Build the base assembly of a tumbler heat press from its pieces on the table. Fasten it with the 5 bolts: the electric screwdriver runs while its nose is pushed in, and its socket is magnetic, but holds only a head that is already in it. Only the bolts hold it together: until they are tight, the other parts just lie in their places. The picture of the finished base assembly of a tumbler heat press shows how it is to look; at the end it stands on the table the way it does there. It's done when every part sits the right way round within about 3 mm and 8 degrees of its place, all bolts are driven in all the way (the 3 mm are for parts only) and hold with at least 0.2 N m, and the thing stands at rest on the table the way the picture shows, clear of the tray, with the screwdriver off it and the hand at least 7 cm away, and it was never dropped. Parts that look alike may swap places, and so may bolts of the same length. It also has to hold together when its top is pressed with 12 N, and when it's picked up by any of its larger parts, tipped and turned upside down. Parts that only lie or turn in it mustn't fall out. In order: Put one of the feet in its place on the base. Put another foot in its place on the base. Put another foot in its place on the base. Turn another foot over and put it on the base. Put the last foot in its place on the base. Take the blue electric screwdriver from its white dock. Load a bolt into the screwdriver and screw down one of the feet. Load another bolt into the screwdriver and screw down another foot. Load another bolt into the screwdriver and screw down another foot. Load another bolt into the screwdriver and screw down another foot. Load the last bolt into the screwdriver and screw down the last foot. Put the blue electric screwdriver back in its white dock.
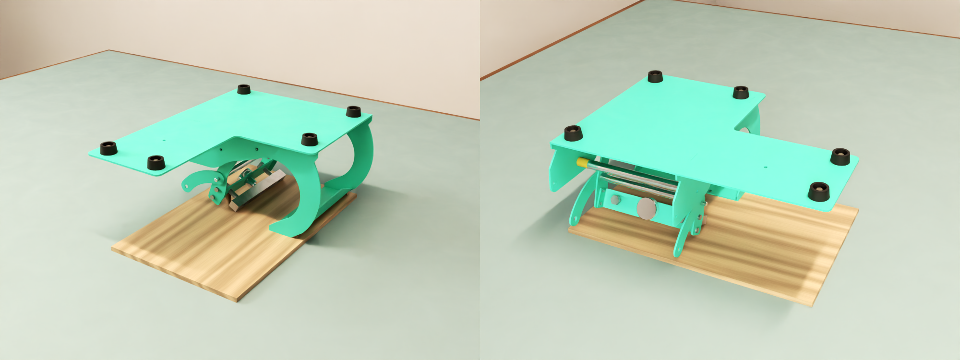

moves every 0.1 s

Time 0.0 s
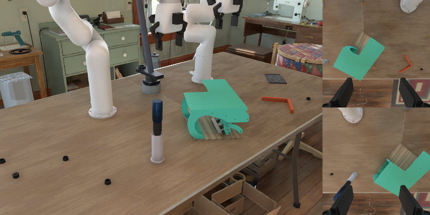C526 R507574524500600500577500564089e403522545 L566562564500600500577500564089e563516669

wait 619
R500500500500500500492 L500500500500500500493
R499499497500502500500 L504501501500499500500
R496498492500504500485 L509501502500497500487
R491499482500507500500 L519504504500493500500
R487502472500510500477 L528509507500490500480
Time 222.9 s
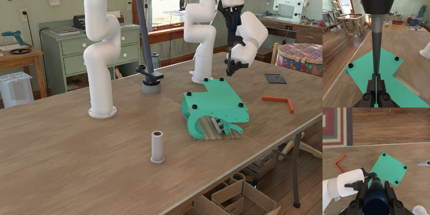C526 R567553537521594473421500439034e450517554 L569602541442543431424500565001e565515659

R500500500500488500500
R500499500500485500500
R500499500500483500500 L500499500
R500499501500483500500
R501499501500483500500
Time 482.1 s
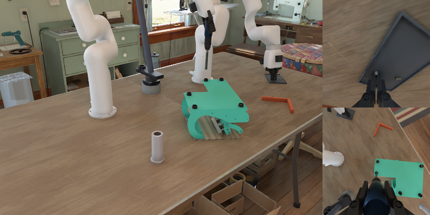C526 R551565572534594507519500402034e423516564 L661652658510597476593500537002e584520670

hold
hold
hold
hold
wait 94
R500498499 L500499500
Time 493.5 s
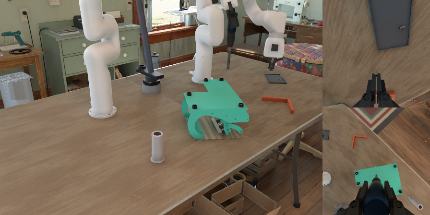C526 R568554539535594497491500400034e442516556 L649632643494598481594500466002e563515656

L488489484502518500500
L487489485502518499500
L487490484502519498500e482502489
L487491483503519498500
L488492484503518498500
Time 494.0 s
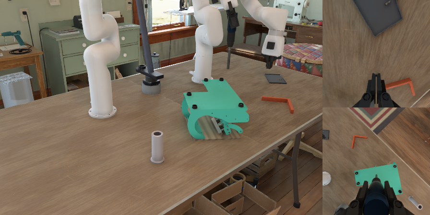C526 R567553539535594497491500400034e442516556 L643626634491599488577500436002e554516651

L487492483502518498500
L488493485502518498500
L488493484502518498500
L488493484502518498500
L489493484502518497500
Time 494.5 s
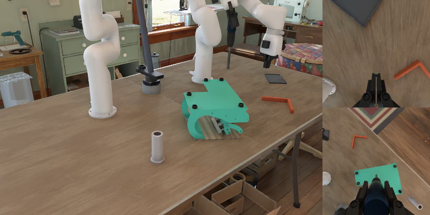C526 R567553539535594497491500400034e442516556 L636622625492600496551500414002e546517649

L489494484502518496500
L487493483501518496500
L487492483501518496500
L488493483501518496500e481506501
L488495482501518496500
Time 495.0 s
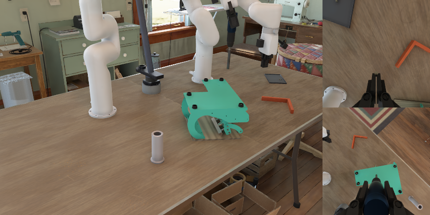C526 R567553539535594497491500400034e442516556 L630619616500600500519500402002e536520649

L488495483500517496500
L487494483500517495500
L488495484499517495500
L488495484499518495500
L488496484499518495500
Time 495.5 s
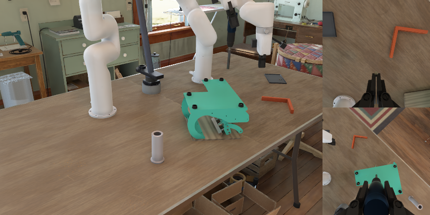C526 R567553539535594497491500400034e442516556 L623616607508600499486500401002e527523654

L488495483499517495500
L488495484498517495500
L488494483497517495500
L488494483497517495500
L487496484497517495500
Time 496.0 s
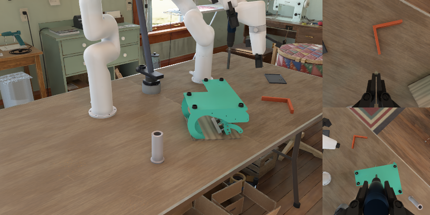C526 R567553539535594497491500400034e442516556 L617613598517598492456500410002e521525661

L488495482496518494500e493505513
L489496482496517495500
L488496481496518495500
L488496483496517495500
L487495482495517496500
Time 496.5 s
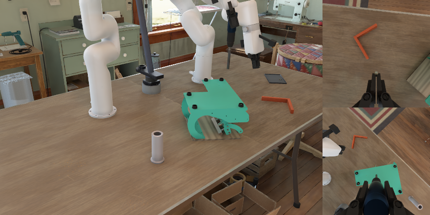C526 R567553539535594497491500400034e442516556 L610611588522595478429500430002e520527669

L487496483494517496500
L488497483494517496500
L487496483494517496500
L486496483493517497500
L486496484493516497500
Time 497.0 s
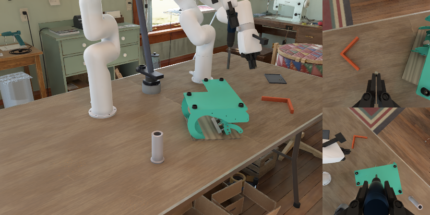C526 R567553539535594497491500400034e442516556 L604608579519590462410500456002e524526677

L485496483493517498500
L485496482493517498500
L486497482492517499500
L486497482492517499500
L486498483492517499500e523493502
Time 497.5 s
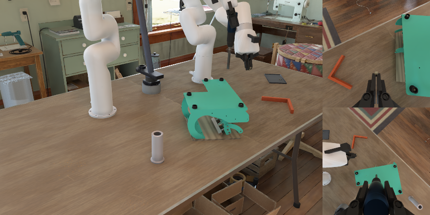C526 R567553539535594497491500400034e442516556 L596607570507584446401500486002e535522682

L486498484492517499500
L487499484491517500500
L487499483491516501500
L486499483492516502500
L486497483492517502500
